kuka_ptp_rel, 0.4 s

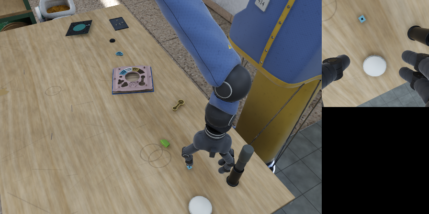R joints 109 -10 -116 105 -57 10 58, 545 262 937, 0 0 -100, -83 56 0, 83, tips 0 -53 177, 15 52 178, -15 52 178. Torso joints 748. Base. Camera 876 565 1696, -31 -59 -75, -89 45 1

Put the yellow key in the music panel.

PTP_REL {A1 -0.24, A2 5.05, A3 -6.03, A4 4.67, A5 4.84, A6 -3.87, A7 -17.71}
GRIP(46.7)
SET_thumb({thumb_x 0.0, thumb_y 25.3, thumb_z -4.0})
SET_index({index_x 0.0, index_y -18.6, index_z -2.2})
SET_middle({middle_x 0.0, middle_y -18.6, middle_z -2.2})
SET_torso({t1 -1.3})
